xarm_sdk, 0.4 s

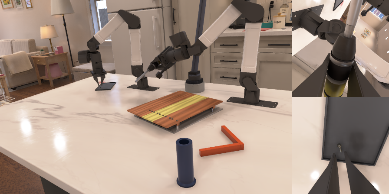R 177 -529 31, 0 0 -100, -79 62 0, 14. L 145 -143 159, -24 -93 -26, 30 -33 89, 31. Camera 1110 585 411, -73 -60 -32, -61 79 -10
right.set_servo_cartesian([177.5, -529.0, 30.8, 180.0, 0.3, -128.2])
right.set_gripper_position(159)
left.set_servo_cartesian([145.4, -143.1, 158.8, 106.3, 21.3, -8.6])
left.set_gripper_position(355)

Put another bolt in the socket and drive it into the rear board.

right.set_servo_cartesian([177.1, -528.7, 29.1, 179.7, 0.3, -128.2])
right.set_gripper_position(119)
left.set_gripper_position(300)
